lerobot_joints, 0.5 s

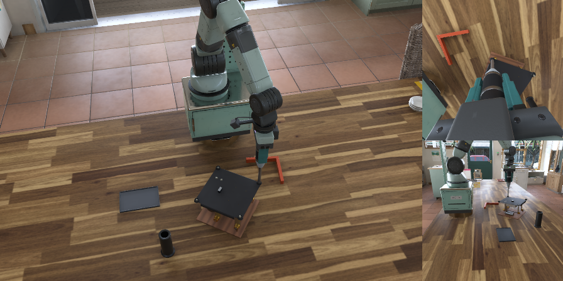R joints 0 24 17 117 -10 41 -60, 404 72 256, 0 0 -100, 99 -11 0, 37. Camera 1272 -223 1213, -71 11 -70, 18 98 -3
{"j1.pos": -0.4, "j2.pos": 23.9, "j3.pos": 16.7, "j4.pos": 116.5, "j5.pos": -10.3, "j6.pos": 41.0, "j7.pos": -60.1, "grip.pos": 40}

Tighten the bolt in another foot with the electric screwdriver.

{"j1.pos": -0.3, "j2.pos": 24.5, "j3.pos": 16.7, "j4.pos": 116.8, "j5.pos": -10.2, "j6.pos": 40.4, "j7.pos": -60.2, "grip.pos": 0}
